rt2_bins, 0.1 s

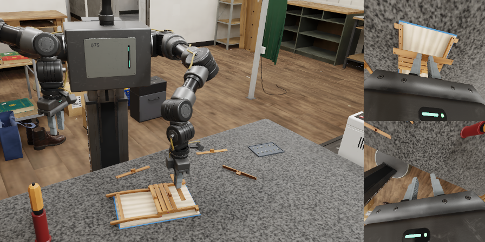R 451 -242 272, -1 0 -100, 81 -59 0, 32. L 621 146 85, 0 0 -100, 100 -6 0, 17. Base. Camera 1549 -213 829, -84 33 -44, 34 94 5

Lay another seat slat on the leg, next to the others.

0 128 128 128 128 128 128 182 128 127 126 128 128 128 255 128 128 128
